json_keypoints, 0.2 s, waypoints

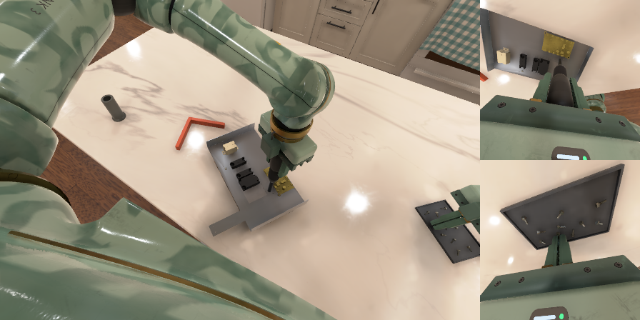R 518 -350 18, -20 27 -94, -80 -60 0, 2. L 388 78 178, -1 1 -100, -52 -85 -1, 35. Base. Head 28 58. Camera 127 32 599, 47 25 -85, 47 -88 0
{"right": {"points": [542.6, -382.5, 131.1, 526.8, -343.7, 18.1, 509.5, -356.8, 18.1]}, "left": {"points": [389.2, 76.2, 298.3, 374.1, 54.7, 178.1, 402.4, 101.3, 178.5]}, "base": [0.0, 0.0, 0.000], "head": [0.490, 1.011]}

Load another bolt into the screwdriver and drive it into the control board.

{"right": {"points": [544.1, -384.5, 131.2, 528.9, -344.4, 18.4, 509.3, -359.0, 18.5]}, "left": {"points": [389.3, 76.4, 295.8, 376.7, 59.2, 175.6, 399.9, 97.2, 176.0]}, "base": [0.0, -0.2, 0.001], "head": [0.489, 1.011]}
